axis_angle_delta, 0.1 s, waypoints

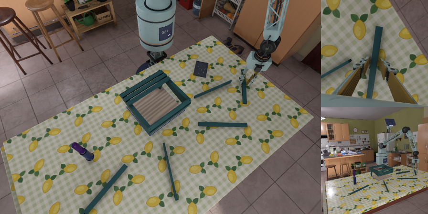R 769 252 30, 1 0 -100, 72 70 0, 42. Base. Camera 1077 -705 1050, -41 28 -87, 57 82 0

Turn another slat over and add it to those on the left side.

position: 0.0 0.0 0.0; rotation: -0.74 0.31 -0.59 0.1; gripper: 0.2
base: 0.0 0.0 0.0
